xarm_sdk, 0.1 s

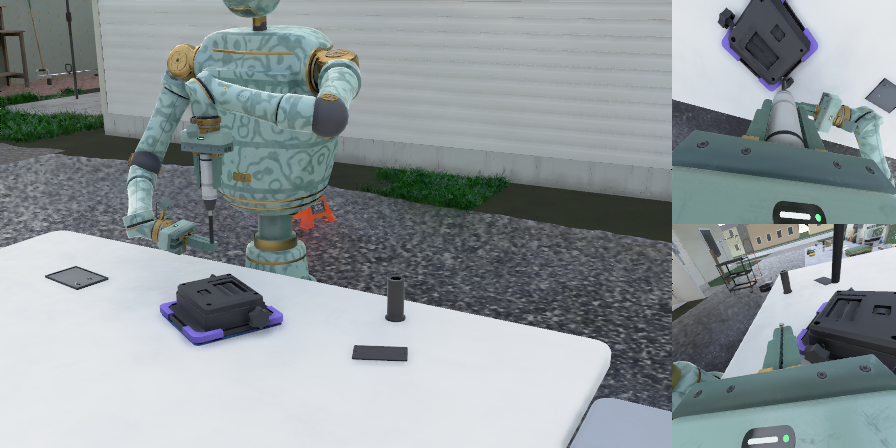R 334 38 120, -17 97 -18, 98 17 0, 2. L 403 96 306, 2 0 -100, 10 -100 0, 34. Base. Camera 1791 1244 742, -83 -48 -29, -50 87 -1
right.set_servo_cartesian([334.2, 38.5, 120.2, 179.4, -79.4, 100.7])
right.set_gripper_position(13)
left.set_servo_cartesian([403.0, 96.5, 306.0, 179.9, -0.9, 5.6])
left.set_gripper_position(262)
base.move(0.0, 0.0, 0.0)

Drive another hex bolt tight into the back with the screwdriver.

right.set_servo_cartesian([334.1, 38.3, 120.3, 179.3, -79.4, 100.8])
right.set_gripper_position(0)
left.set_servo_cartesian([363.6, 67.9, 308.6, 179.9, -0.9, 11.1])
left.set_gripper_position(0)
base.move(0.0, -0.1, 0.0)
